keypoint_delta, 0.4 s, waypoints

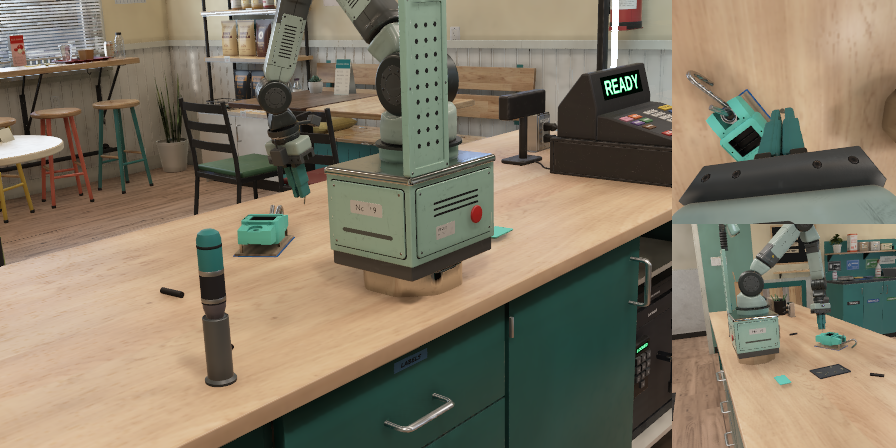R -99 422 1896, 20 97 12, 79 -9 -61, 6. Camera 552, -1 26 97, 100 5 0

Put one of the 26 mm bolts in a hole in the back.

R422514442536475551526479556
